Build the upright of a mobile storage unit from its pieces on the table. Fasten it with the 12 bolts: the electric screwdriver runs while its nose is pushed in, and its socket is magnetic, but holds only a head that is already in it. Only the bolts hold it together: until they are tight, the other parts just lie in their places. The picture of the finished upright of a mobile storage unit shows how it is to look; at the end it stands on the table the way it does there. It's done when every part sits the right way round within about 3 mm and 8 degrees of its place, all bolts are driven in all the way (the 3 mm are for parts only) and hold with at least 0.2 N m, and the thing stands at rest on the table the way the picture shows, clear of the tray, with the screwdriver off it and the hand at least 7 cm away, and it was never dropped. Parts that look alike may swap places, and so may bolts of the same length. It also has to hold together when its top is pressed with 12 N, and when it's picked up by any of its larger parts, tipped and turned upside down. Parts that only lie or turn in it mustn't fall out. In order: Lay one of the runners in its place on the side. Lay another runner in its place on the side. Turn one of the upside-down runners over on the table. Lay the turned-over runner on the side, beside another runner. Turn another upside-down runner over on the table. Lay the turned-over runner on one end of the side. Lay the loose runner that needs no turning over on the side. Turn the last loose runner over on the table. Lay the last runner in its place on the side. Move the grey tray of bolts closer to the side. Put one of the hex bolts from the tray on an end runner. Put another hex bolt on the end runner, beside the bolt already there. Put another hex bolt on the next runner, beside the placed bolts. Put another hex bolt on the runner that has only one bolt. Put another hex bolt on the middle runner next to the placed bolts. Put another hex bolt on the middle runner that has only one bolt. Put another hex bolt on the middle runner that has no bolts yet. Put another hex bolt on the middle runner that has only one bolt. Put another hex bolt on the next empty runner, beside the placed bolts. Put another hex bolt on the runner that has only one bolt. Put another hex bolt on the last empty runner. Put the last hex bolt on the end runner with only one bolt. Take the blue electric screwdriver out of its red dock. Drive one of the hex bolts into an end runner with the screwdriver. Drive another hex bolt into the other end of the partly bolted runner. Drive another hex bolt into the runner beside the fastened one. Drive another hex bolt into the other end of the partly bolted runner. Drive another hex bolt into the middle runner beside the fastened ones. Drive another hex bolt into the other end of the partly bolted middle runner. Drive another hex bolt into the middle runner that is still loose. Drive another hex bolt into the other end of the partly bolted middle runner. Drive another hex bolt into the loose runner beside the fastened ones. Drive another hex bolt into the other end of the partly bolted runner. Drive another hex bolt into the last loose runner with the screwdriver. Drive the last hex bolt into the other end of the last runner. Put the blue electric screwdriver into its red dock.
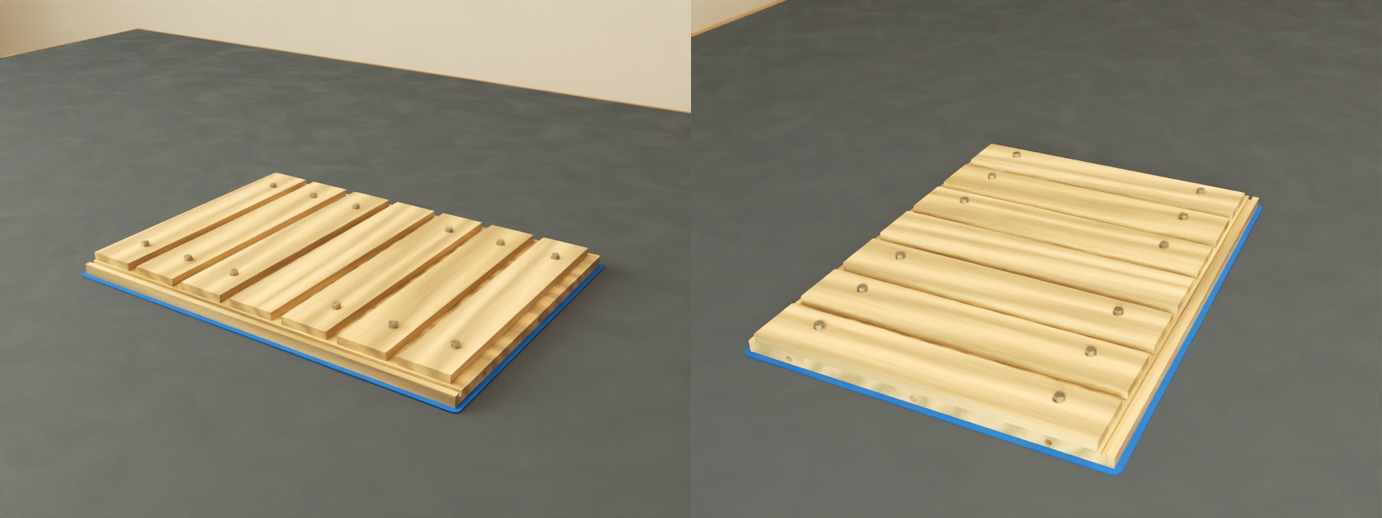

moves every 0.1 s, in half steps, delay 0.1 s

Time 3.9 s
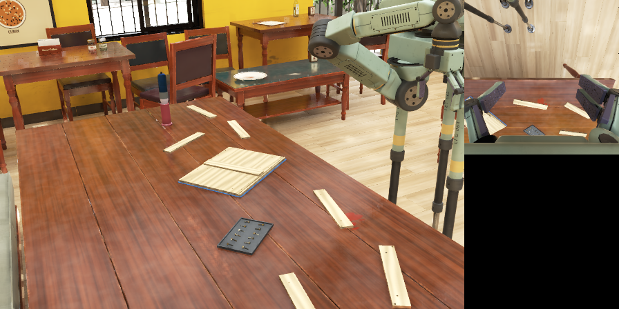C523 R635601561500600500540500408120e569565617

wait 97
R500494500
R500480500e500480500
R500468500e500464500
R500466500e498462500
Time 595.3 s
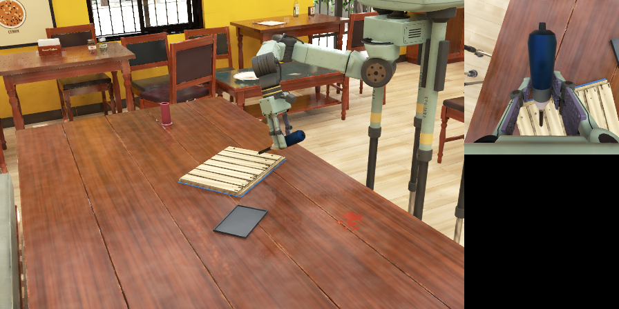C523 R531639609526591468423499436037e546591713

R418466543468526478500
R416470548469528480500
R415472552469528482500
R416472556467526483500
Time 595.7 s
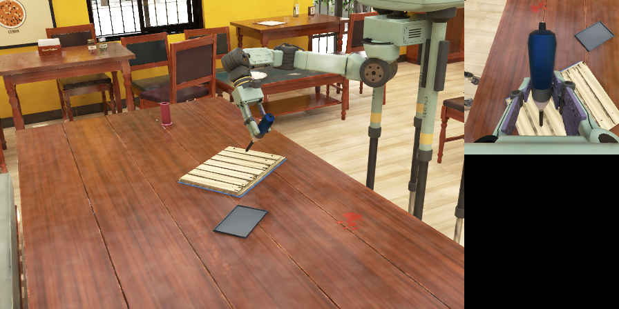C523 R513632619530576442412499453037e550602724

R420474561465526483500
R424476564464526488500
R434484562467524489500
R448492553471520490500
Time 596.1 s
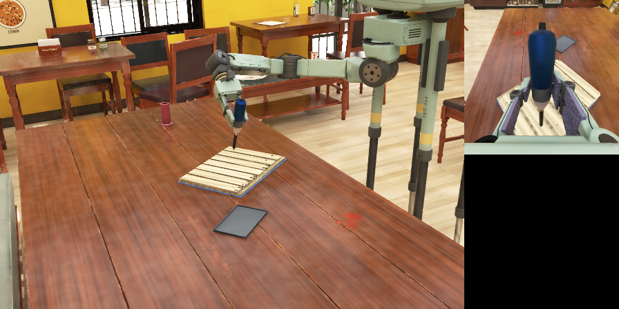C523 R496628633524555420404499471037e555614732

R467500536480512494500
R486504518489504498500
R497502507496502499500
R500500502
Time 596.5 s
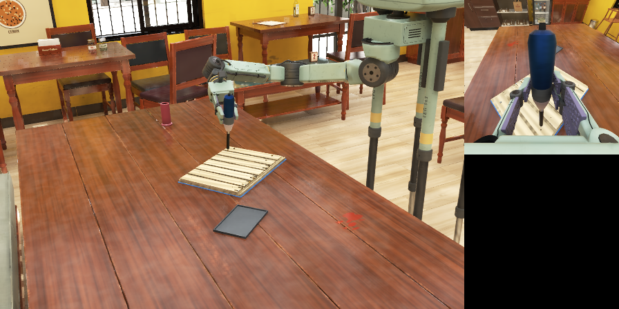C523 R492628638520546413403499477037e557620733

hold
hold
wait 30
R500500502
R499502504498500498500
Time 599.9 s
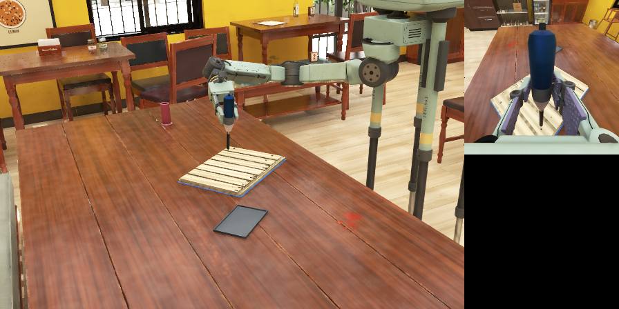C523 R492628638520546413403499477037e557620733

R499504506
R498504509
R498504509
R499504506
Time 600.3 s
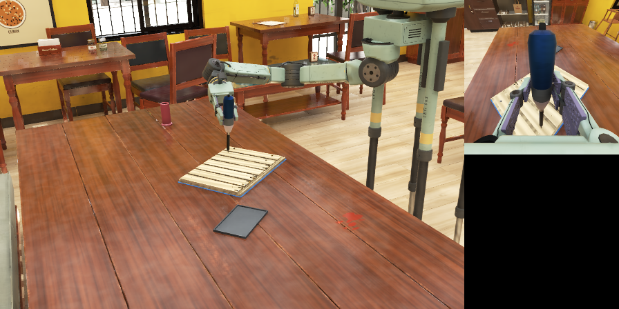C523 R491630640520545413403499477037e558621734

R500504502
R500502500
R498502500
R498502500500500500500
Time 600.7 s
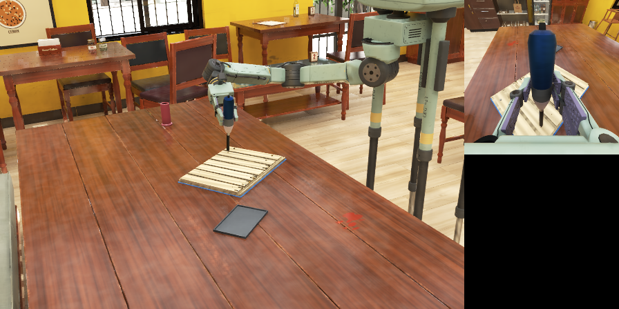C523 R491630640520545413403499477037e558622734

R498502500
R498500500
R502500502
R504498501
R500498500
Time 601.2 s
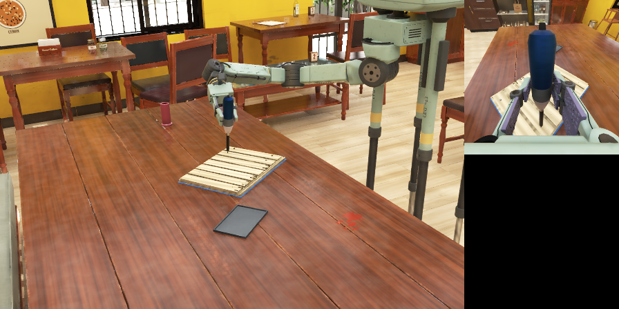C523 R491630640520545413403499477037e558622734

R497498497
R500498498
R504498499
R502498500
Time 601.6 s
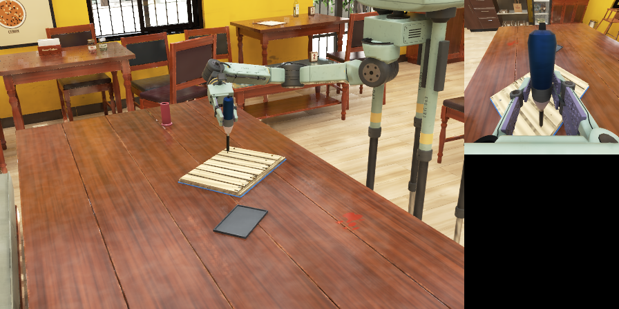C523 R491630640520545413403499477037e558622734

R500498498
R500500498498500498500
R501498504494500499500
R497498515487500497500
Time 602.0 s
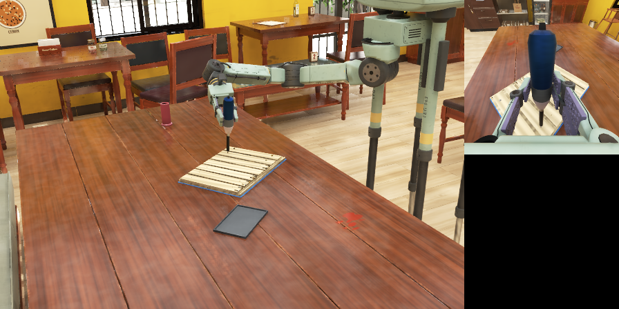C523 R491631639520545413403499477037e558622734

R495498522483500496500
R495500524481500496500
R495500524481500496500
R493500524480500494500
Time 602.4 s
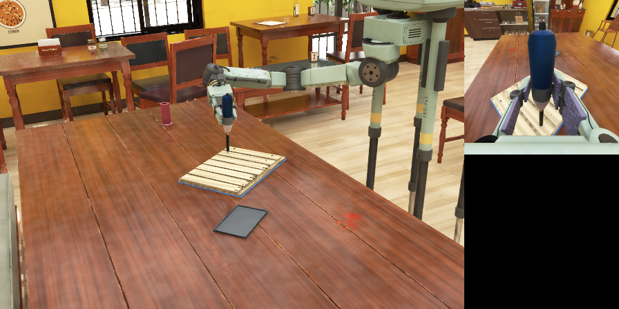C523 R490631644521534408403499477037e560629734

R495500524482500494500
R496502519487500497500
R497502513489500498500
R499502506
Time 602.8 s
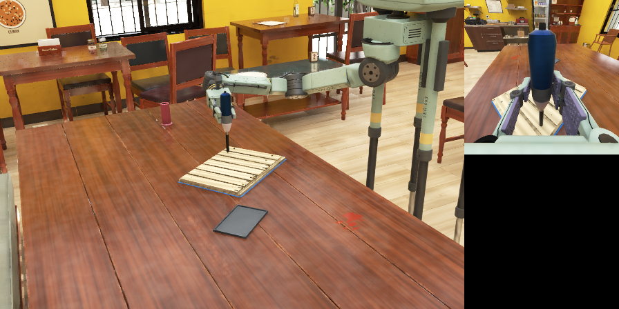C523 R489631649522522405403499477037e561633733

hold
hold
hold
Re496552464
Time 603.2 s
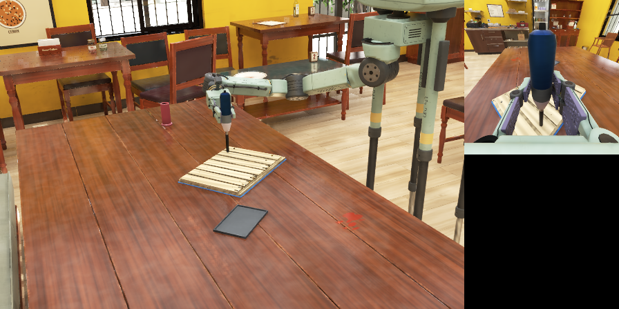C523 R489631649522520405403499477037e561634733

R500502500
R500506500
R500508500
R500508498
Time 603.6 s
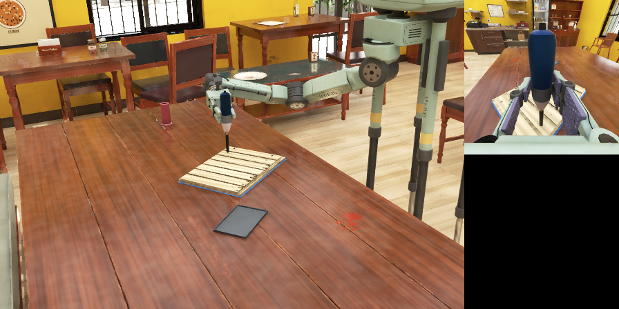C523 R489632649522520404403499477037e561641729

R500508498
hold
hold
hold
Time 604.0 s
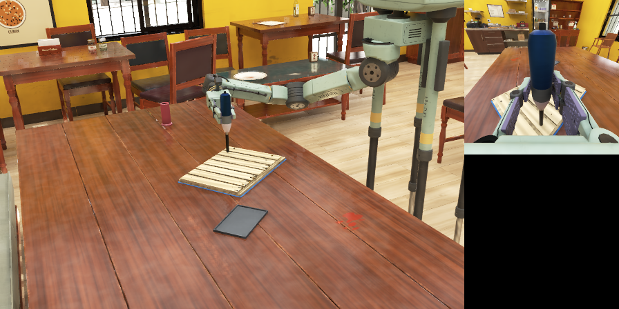C523 R489632649522520404403499477037e561641729

hold
hold
R500506498
hold
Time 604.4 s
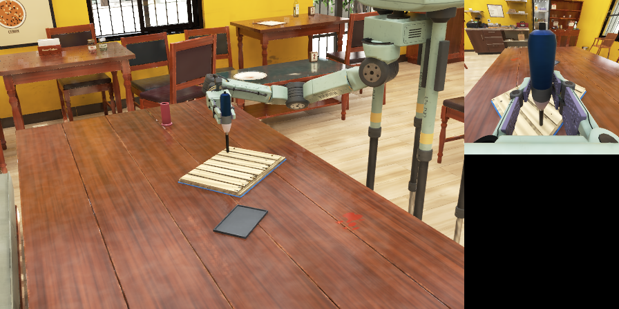C523 R489632649522520405403499477037e561641729

hold
R500506498
hold
R500508498
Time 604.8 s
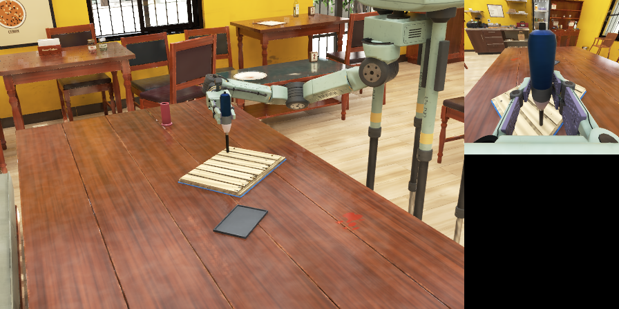C523 R489632649522520405403499477037e561641729

hold
hold
R500500500
hold
